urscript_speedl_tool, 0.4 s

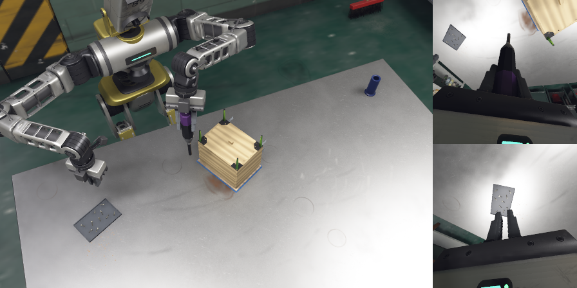R -404 1160 657, -1 100 1, 95 1 -32, 11. L -102 1013 768, -4 95 -31, 99 0 -12, 34. Base. Camera 2148, -1 82 57, 100 1 0

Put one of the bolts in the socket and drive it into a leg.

speedl(in_tool([-0.037, -0.012, 0.132, 0.00, -0.01, -0.71]), a=5) # right
rq_move(229) # right
speedl(in_tool([0.000, 0.000, 0.000, 0.00, 0.00, 0.00]), a=5) # left
rq_move(200) # left
set_base([0.000, 0.000, 0.000])
